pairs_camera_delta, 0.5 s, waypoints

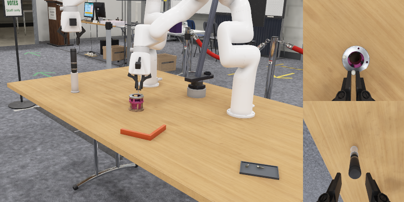R -416 -314 1805, -2 96 28, 91 -10 40, 50. L -59 -75 1620, -7 100 -1, -100 -7 7, 8. Camera 510, 2 -96 -29

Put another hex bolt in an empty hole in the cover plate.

L: position x=+0 y=+4 z=+1 rotation rx=+0.4 ry=+0.4 rz=+0.4 grip=-8
